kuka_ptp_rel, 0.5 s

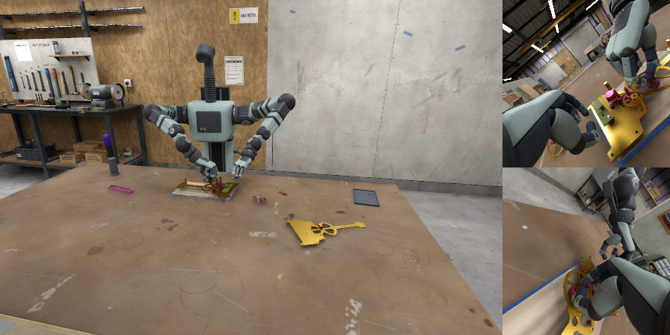R joints 103 7 63 71 25 -33 -99, 528 87 44, 2 8 -100, -7 99 7, 0, tips 15 30 90, 16 45 92, 6 38 54, -9 35 49. L joints 127 52 26 116 0 21 -53, 551 204 56, 27 -27 -92, -93 19 -33, 5, tips 15 -27 90, 15 -53 92, 6 -36 62, -9 -34 55. Torso joints 598. Base. Camera 1681 362 526, -94 -7 -34, -7 100 0

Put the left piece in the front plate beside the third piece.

R: PTP_REL {A1 -0.15, A2 -0.21, A3 -0.06, A4 -0.17, A5 -0.11, A6 0.08, A7 0.03}
R: GRIP(0.2)
L: GRIP(5.6)
